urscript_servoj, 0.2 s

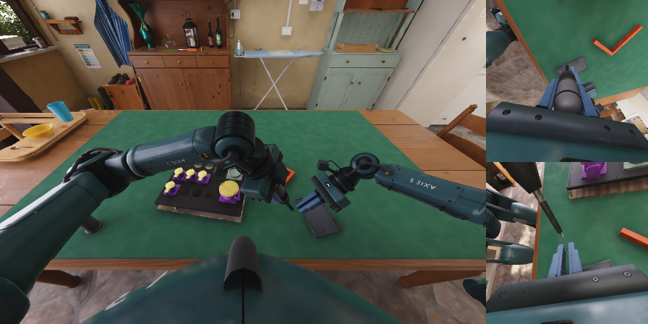R joints 54 64 -74 103 -63 65 -71, 378 -187 82, -19 68 -71, 98 13 -14, 8. L joints 70 15 -70 118 -112 84 -18, 348 -87 212, 13 -48 -87, 89 -32 32, 35. Torso joints 370. Base. Head 0 44. Camera 112 0 541, 72 0 -70, 0 -100 0
servoj([0.9454, 1.1084, -1.2850, 1.7960, -1.0981, 1.1276, -1.2394]) # right
rq_move(237) # right
servoj([1.2180, 0.2679, -1.2179, 2.0672, -1.9562, 1.4669, -0.3168]) # left
rq_move(173) # left
set_torso([0.370])
set_base([0.000, 0.000, 0.0000])
set_head([0.0006, 0.7690])

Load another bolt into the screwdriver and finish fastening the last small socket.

servoj([0.9804, 1.1001, -1.3126, 1.7877, -1.1237, 1.1403, -0.9926]) # right
rq_move(234) # right
servoj([1.2588, 0.3275, -1.1758, 2.0749, -1.8678, 1.5016, -0.4065]) # left
rq_move(196) # left
